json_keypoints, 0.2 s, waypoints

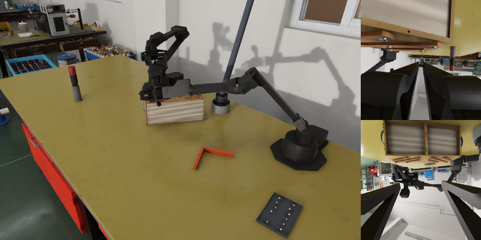R 197 -277 222, 35 88 -32, -93 36 -2, 66. L 362 -145 159, -21 -90 -39, 98 -22 -1, 6. Camera 1002 781 664, -58 -64 -50, -74 67 1
{"right": {"points": [154.8, -382.3, 260.6, 236.9, -292.5, 222.5, 156.8, -261.2, 221.0]}, "left": {"points": [387.2, -37.5, 205.0, 375.1, -148.2, 158.4, 349.5, -142.4, 158.7]}}

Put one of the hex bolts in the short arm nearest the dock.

{"right": {"points": [154.9, -382.3, 260.6, 236.9, -292.3, 222.7, 156.8, -261.1, 221.2]}, "left": {"points": [386.9, -38.9, 201.2, 371.3, -148.7, 154.2, 351.8, -144.3, 154.6]}}
